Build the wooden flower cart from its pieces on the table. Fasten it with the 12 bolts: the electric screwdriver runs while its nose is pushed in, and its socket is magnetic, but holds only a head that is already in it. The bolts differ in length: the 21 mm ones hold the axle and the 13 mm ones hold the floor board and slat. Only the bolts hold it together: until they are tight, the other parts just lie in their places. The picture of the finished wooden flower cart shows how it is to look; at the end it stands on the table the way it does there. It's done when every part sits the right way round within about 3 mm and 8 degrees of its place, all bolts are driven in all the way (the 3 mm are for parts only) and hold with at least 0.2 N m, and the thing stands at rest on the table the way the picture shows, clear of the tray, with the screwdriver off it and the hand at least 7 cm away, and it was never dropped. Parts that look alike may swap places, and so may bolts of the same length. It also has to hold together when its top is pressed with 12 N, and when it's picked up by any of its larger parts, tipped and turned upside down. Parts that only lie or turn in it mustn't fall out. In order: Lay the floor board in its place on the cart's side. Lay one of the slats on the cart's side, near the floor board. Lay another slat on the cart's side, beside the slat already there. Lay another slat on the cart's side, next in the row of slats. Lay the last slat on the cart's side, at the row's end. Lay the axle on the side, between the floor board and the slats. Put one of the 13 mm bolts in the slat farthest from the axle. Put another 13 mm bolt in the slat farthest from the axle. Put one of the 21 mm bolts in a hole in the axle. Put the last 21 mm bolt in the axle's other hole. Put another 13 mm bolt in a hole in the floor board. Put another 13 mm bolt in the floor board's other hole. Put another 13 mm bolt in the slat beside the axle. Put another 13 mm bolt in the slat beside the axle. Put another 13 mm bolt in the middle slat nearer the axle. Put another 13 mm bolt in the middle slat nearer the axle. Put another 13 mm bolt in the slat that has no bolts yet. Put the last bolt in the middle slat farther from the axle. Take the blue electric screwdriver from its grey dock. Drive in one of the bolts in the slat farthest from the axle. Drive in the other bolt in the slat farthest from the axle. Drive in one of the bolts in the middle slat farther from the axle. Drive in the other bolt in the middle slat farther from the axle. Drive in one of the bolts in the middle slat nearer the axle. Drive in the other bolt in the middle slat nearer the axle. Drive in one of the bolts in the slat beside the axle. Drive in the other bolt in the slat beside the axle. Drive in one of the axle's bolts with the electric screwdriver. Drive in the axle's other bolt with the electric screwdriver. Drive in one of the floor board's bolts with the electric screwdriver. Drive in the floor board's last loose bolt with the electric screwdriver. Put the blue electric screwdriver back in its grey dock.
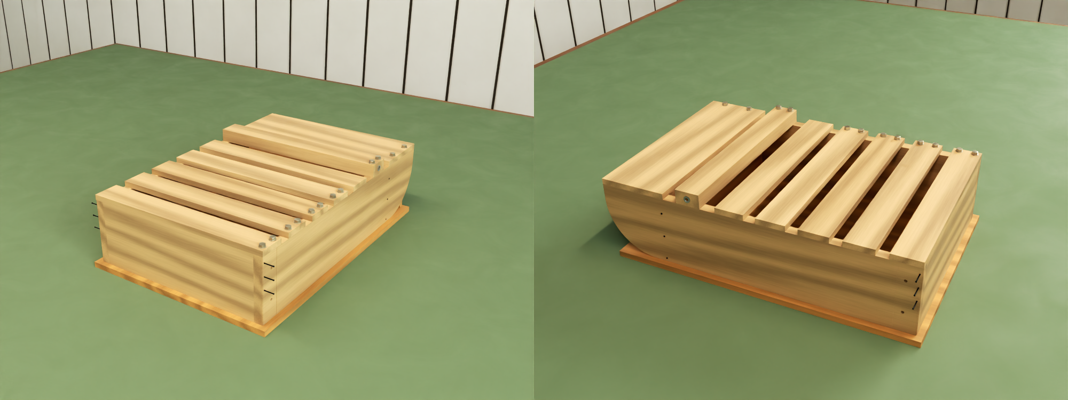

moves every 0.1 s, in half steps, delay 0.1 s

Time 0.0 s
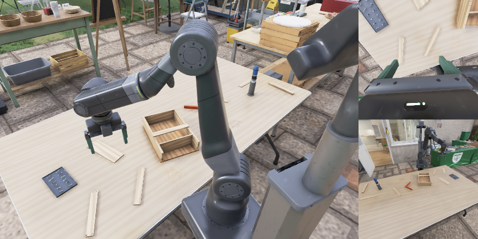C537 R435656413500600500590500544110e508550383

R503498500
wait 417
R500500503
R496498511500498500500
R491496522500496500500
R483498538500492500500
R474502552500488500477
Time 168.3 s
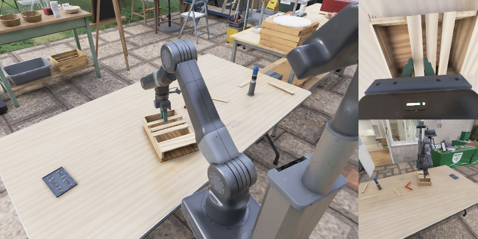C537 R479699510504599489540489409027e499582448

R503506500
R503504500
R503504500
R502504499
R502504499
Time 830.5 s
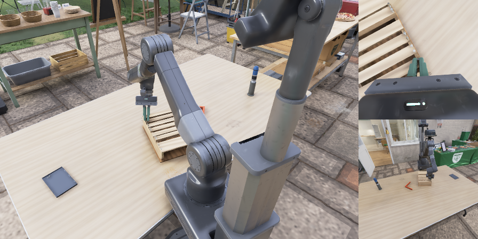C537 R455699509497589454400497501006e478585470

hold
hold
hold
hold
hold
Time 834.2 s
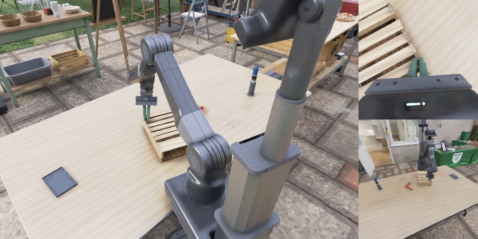C537 R455699509497589454400497501006e478585470

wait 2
R500500497500500500514
R500500497500500500504
hold
R502498499
hold
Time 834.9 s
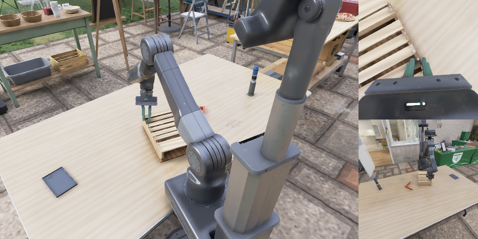C537 R455700509497589454400497501020e478585470

hold
hold
R500492500
R499486498500502500500
R494480495503508500500
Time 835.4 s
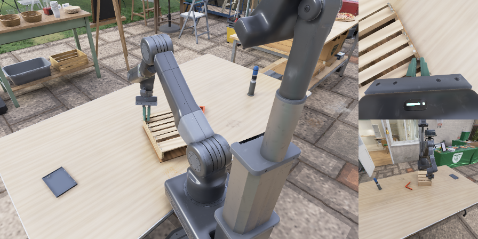C537 R455699509497589454400497501010e478585470

R486476491507518500500
R474472482510530497500
R462472476513542498500
R451476472516552495500
R446480468520560493500
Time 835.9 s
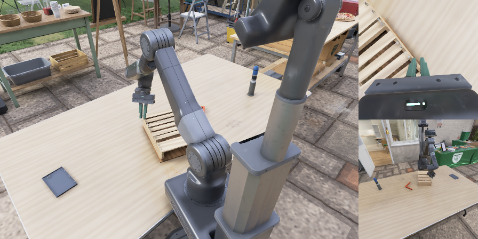C537 R449693506489592462402497522010e480577463

R443486465522564489500
R443492465520566487500
R443494465516568485500
R448496464515568484500
R448496461513566480500
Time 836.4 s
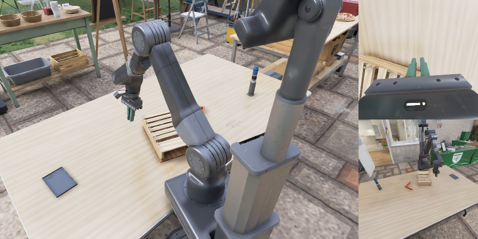C537 R434690497484598487431498572010e476567447

R449498459510566480500
R447500460509568478500
R447502460506568478500
R450502460503568478500
R453504458500568477500
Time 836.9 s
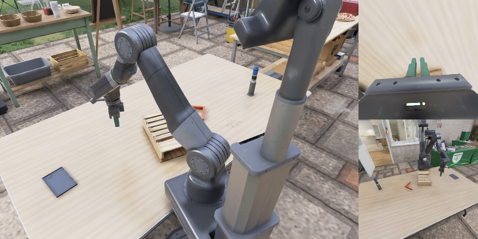C537 R420690486501600502485498599010e464567435

R453504455496566478500
R451506452493566478500
R451508452490568480500
R450508450488568481500
R449508449484566482500
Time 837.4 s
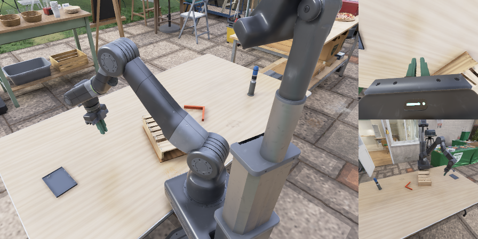C537 R405692473521597489551499586010e448580433

R446510448482566483500
R446512448482566486500
R445512447482566489500
R440514447478566491500
R437516450476568495500
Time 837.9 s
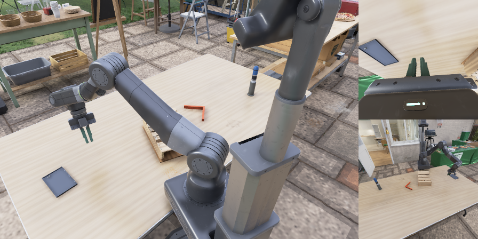C537 R392695460521591463588498547010e441591434

R438516451476568498500
R439516449476568501500
R438518451475568504500
R437520457476568505500
R439522463479568508500
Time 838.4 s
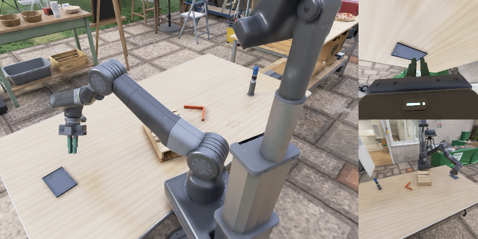C537 R375700446493579439599499487010e439597437

R442524466481566512500
R447526470482562513500
R453530475485556514500
R466530485488544511500
R478526494494534509500
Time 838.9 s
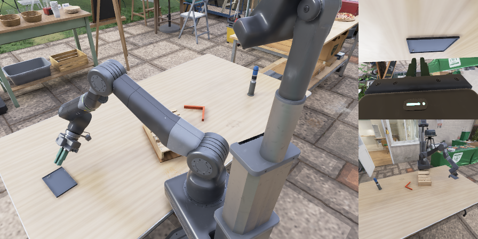C537 R359708437452566442577499436010e438597437

R489520498498520507500
R496512498
R500506500
hold
hold
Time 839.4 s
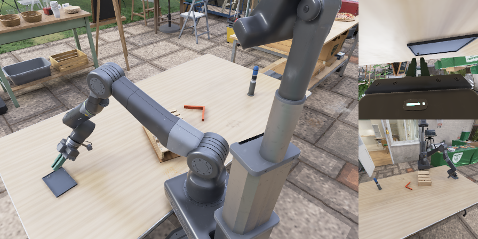C537 R355713436441561448566500425010e437600437

hold
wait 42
R499498496500502500500
R489504488500506500500
R480510480500508500500
R477516480
